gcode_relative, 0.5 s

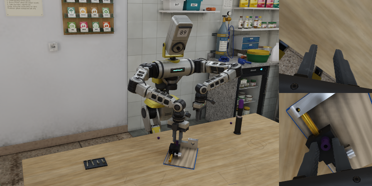R 520 -249 76, 0 0 -100, 87 50 0, 24. L 333 40 85, 0 0 -100, 50 -87 0, 30. Base. Camera 1655 -1025 779, -86 41 -30, 42 91 1

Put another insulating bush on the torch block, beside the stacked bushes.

T1 G91 G1 X-5.9 Y11.2 Z35.8 A4.1 B0.1 C-1.5 S27.2
